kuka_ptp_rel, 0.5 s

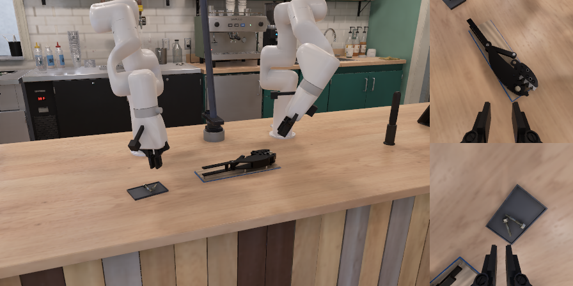R joints 46 -13 -51 150 -8 35 41, 431 -340 860, 6 9 -99, -63 -77 -11, 12. L joints 41 4 -25 125 34 62 60, 448 115 928, -23 -42 -88, -89 46 1, 30. Camera 1464 -474 1268, -90 29 -32, 31 95 -1

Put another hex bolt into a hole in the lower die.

R: PTP_REL {A1 2.86, A2 6.43, A3 -1.83, A4 0.88, A5 -0.82, A6 -3.37, A7 -14.28}
L: PTP_REL {A1 -11.18, A2 13.06, A3 -1.69, A4 -15.34, A5 15.24, A6 23.62, A7 -13.44}
